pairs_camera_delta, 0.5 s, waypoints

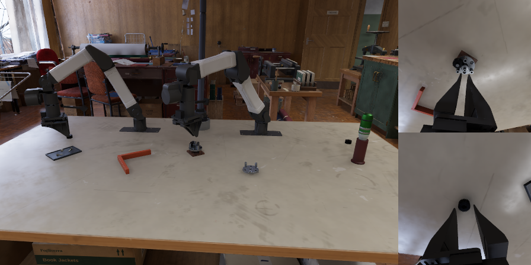R -609 2 1296, 0 94 34, 37 32 -87, 38. L -15 5 1117, 0 94 34, 74 23 -63, 14. Camera 476, 0 -94 -35

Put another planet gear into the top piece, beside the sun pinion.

R: position x=+1 y=+6 z=+3 rotation rx=+0.1 ry=+0.0 rz=-0.1 | L: rotation rx=+0.0 ry=+0.5 rz=+0.3
